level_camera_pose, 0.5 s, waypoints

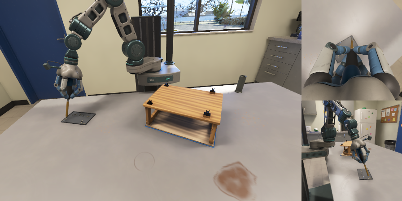R -439 316 623, -26 93 -28, -9 26 96, 19, tips 0 -19 155, 20 0 155, 0 19 155, -19 0 155. Base. Camera 448, -2 51 86, 100 4 0
R390579406474593472491526596019t500500500i500500500m500500500r500500500 B500500500

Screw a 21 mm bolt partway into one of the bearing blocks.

R398585414454573450482548586004t501520489i465500474m505469479r534500475
